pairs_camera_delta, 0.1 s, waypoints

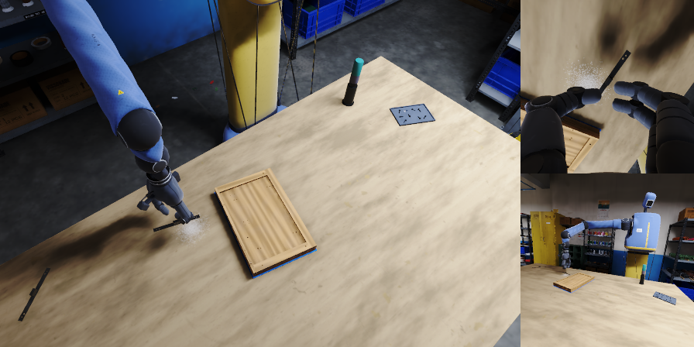R -253 117 1024, 0 59 81, -77 -51 37, 17, tips 0 -21 159, 15 19 160, -15 19 160. Base. Camera 954, 1 -60 -80

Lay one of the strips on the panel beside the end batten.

position x=-7 y=+12 z=+6 rotation rx=-0.5 ry=+0.3 rz=+0.8 grip=+1 thumb thumb_x=+0 thumb_y=+0 thumb_z=+0 index index_x=+0 index_y=+0 index_z=+0 middle middle_x=+0 middle_y=+0 middle_z=+0 | base forward=+0 left=+0 turn_left=+0.0
